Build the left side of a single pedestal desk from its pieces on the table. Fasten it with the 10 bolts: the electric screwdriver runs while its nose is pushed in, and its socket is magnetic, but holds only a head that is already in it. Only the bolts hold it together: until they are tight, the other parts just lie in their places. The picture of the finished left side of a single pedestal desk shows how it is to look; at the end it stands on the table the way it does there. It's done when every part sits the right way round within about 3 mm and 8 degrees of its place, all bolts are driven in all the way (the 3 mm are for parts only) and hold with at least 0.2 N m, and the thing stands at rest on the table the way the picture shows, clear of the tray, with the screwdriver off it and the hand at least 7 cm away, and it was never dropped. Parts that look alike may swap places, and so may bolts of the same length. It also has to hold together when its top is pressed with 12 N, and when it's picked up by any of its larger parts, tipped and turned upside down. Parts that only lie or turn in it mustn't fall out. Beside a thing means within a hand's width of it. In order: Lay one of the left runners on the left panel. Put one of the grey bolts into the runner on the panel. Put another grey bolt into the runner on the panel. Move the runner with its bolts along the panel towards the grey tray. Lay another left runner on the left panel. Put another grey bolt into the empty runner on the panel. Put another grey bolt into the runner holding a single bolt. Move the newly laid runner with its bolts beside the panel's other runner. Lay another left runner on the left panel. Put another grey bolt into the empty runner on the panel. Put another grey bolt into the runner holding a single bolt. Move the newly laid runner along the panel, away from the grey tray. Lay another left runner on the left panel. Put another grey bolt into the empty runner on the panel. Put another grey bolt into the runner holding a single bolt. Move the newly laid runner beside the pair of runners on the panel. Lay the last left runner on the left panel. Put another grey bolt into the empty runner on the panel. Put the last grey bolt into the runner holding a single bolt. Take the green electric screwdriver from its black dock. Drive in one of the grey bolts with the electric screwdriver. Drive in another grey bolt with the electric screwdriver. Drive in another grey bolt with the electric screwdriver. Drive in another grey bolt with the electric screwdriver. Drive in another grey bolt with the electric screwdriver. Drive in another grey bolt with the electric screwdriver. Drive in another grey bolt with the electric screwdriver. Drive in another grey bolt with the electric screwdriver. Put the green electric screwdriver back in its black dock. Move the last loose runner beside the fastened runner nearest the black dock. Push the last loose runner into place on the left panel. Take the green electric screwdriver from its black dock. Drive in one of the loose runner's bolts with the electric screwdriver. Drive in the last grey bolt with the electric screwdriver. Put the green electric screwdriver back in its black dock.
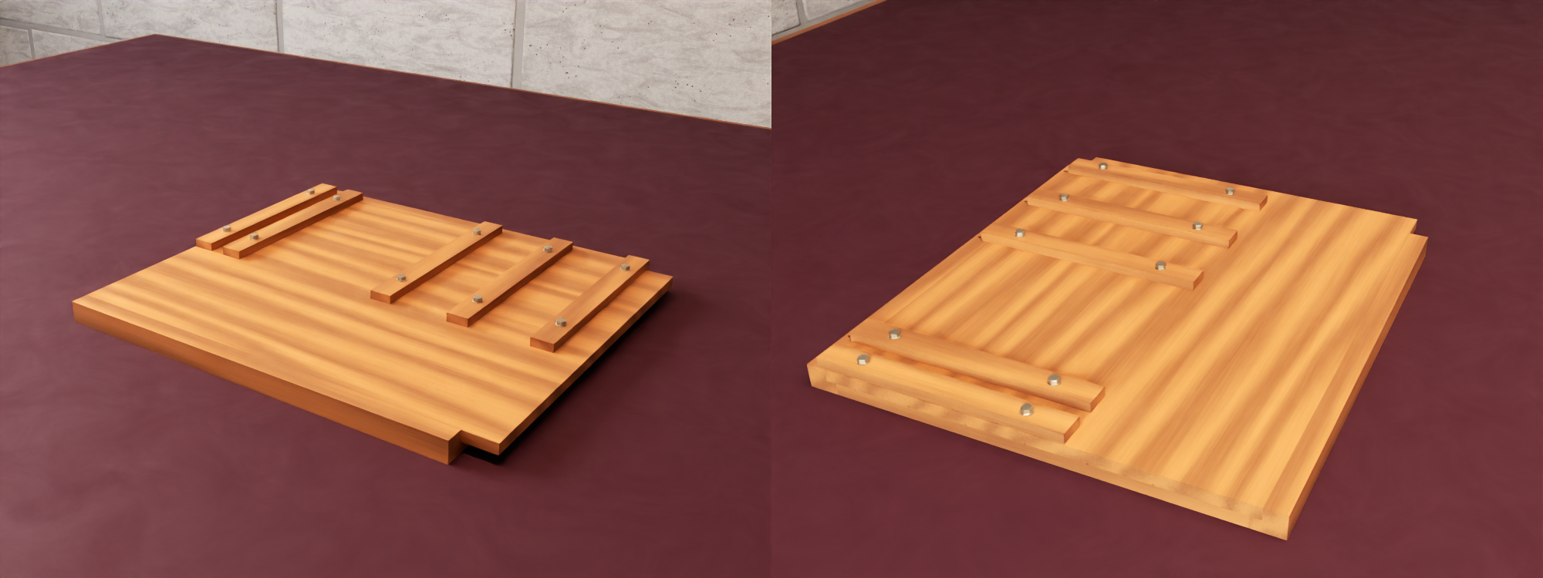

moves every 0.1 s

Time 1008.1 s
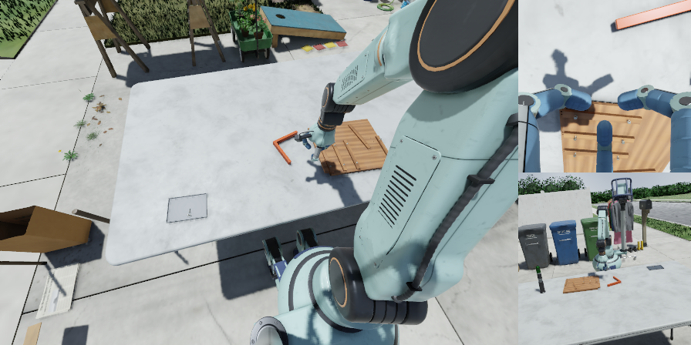C562 R548643345501600501523499597032t500476633i521512633m479512633e545516286 E486562

R453506478499493501500t500504498i494496497m506496497
R451505478500492501500t500501500i500499500m501500500
R451505478500492501500t500501501i500500501m500500501
R451505478499492501500t500500501i499500500m501500500
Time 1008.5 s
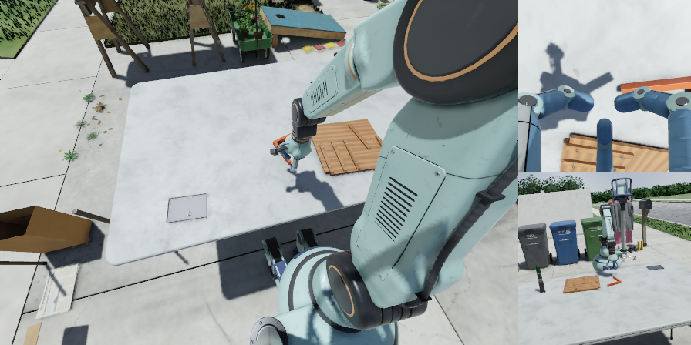C562 R527645335501600501511499599026t500479632i518510632m482510632e539514282 E486562

R452505478499493501500t500503499i495498498m505497498
R452505478500493501500t500501500i500500501m500500501
R451505478500492501500t500502500i500500501m500500501
R451505479499492501500t500501500i499499500m501499500
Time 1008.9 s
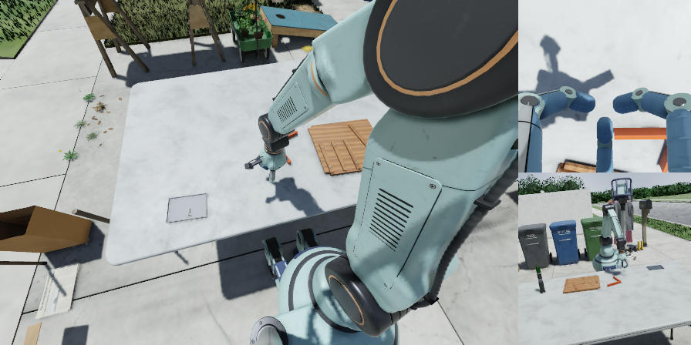C562 R506647325501600501499499600022t500480632i516510632m484509632e532515281 E486562

R451506479499492501500t500504498i495497497m505497497
R452506479500492501500t500500501i500500501m500500501
R451505478500493501500t500501501i500500502m500500502
R451505478499493501500t500501500i500500501m501500500
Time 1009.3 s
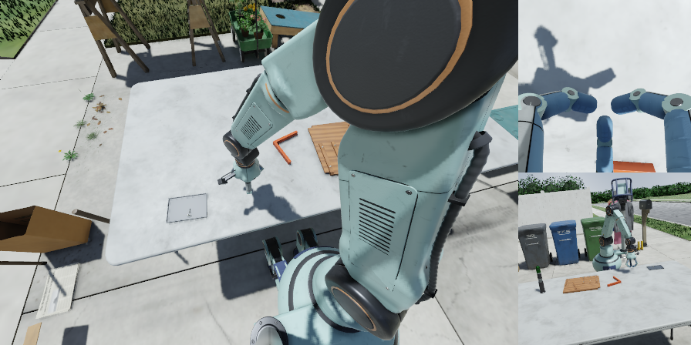C562 R484650315501600501488499599018t500482632i515508632m486508632e522517281 E486562

R452505479499492501500t500501500i500500501m500500501
R452505479499492501500
R451505480500493501500t500502501i499499501m501499501
R452505479500493501500t500502499i497498498m503498498
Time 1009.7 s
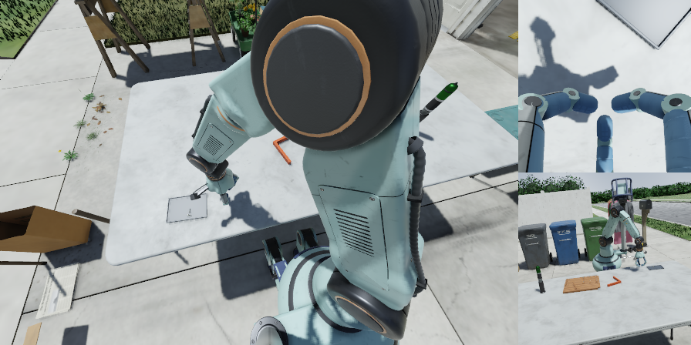C562 R463652306500600500476500597017t500484633i514508633m486508633e511522280 E486562

R452505478499492501500t500504498i494496496m506496496
R454505479499492501500t500501500i499500500m499500500
R455505480500493501500m499501501
R462505483500494500500
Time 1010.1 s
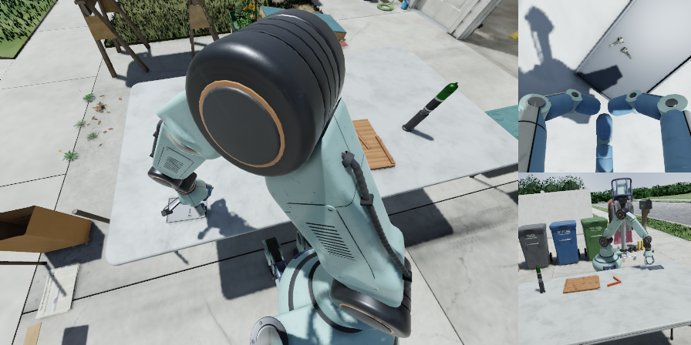C562 R442654296500600500465500594011t500486632i511507632m488507632e498528277 E486562

R470505487500495500500
R481505492500497501500
R490504496
R495502498
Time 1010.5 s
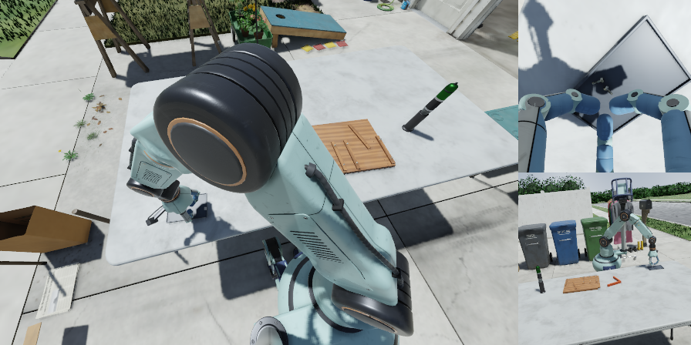C562 R433656292500600500461500592012t500486632i512507633m488507632e492532276 E486562

hold
hold
hold
R501500500500499500500
hold
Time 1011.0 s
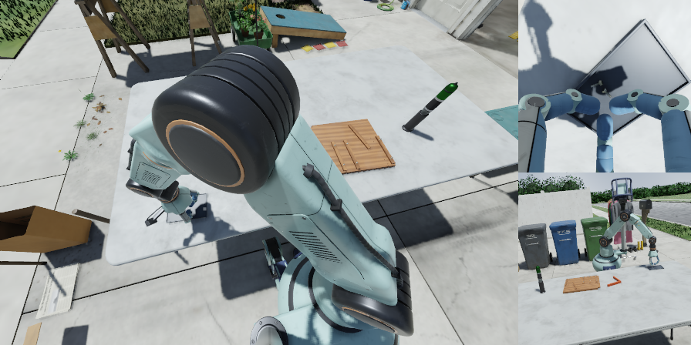C562 R432656292500600500460500592012t500486632i512507633m488507632e492532276 E486562

R500500500
hold
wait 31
R499502499500504500500
R498504496500511500500
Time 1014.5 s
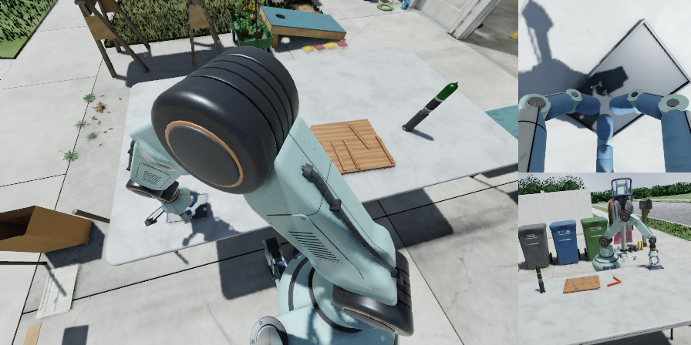C562 R432657292500600500464500593012t500486632i512507633m488507632e491532276 E486562

R497508492499517500500
R496512490499522500500
R496513491500520500500
R498510495500511500500
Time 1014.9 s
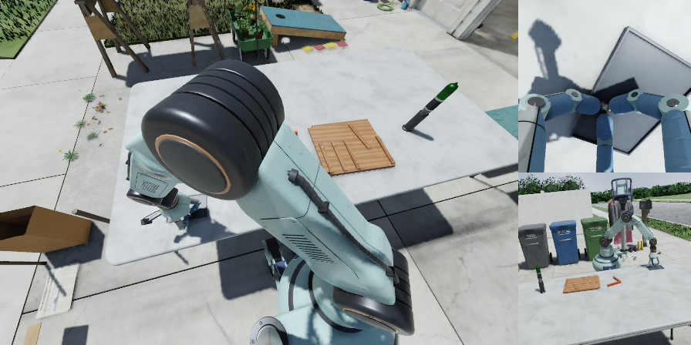C562 R431662288500600500492500600012t500486632i512507633m488507632e488535275 E486562

R500507498500504500500
hold
R500501500
Rt500499501
hold
Rt500499502
hold
Rt500498502
Rt500499502i499499500m500500501
Rt500504501i496497500m504498501
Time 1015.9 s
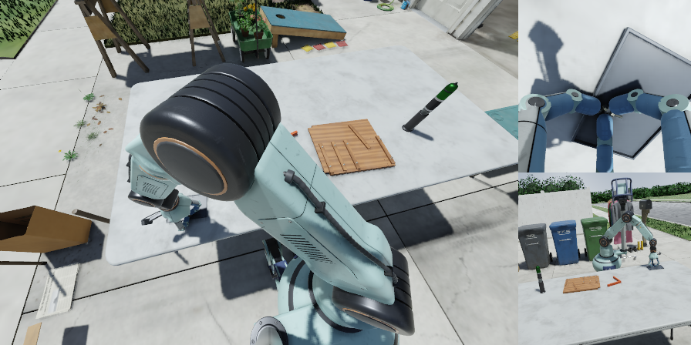C562 R430663288500600500494500600012t500486632i512507633m488507633e488536275 E486562

hold
Rt500504501i496497500m505497500
Rt500504501i495498500m505497500
Rt500504501i495498500m505497500
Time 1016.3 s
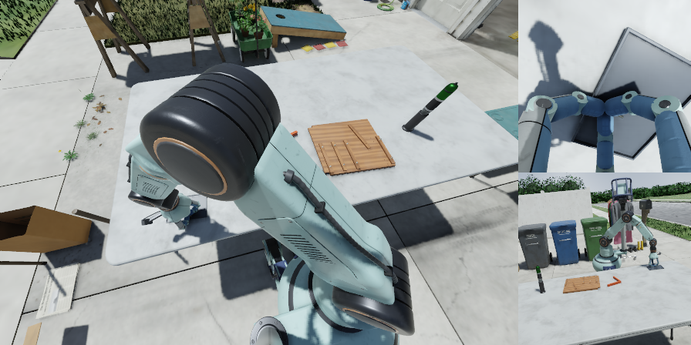C562 R430663288500600500494500600001t500492633i507504633m493505634e487536275 E486562

Rt500500499i499499498m502498497
Rt500502497i496497496m504497495
Ri496497495m505496494
Ri496498497m505497496
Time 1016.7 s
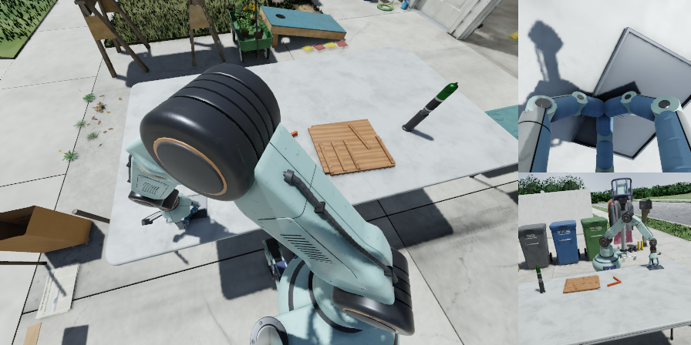C562 R430663288500600500494500600001t500491632i507504632m493504633e488536275 E486562

hold
R500501500
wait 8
Ri497498498
hold
hold
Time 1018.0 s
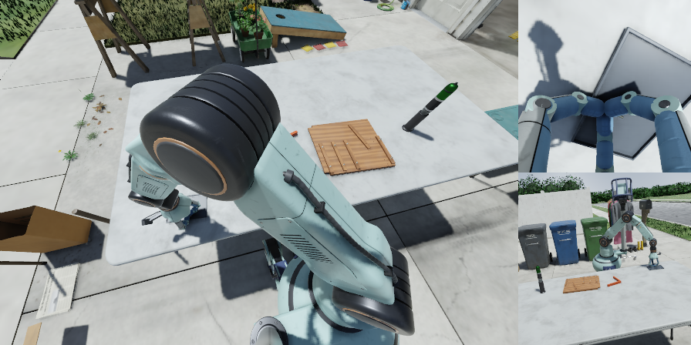C562 R430663288500600500494500600001t500491632i507504632m493505633e487536275 E486562

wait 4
R499501501
R497501502
R495501504
R493501505
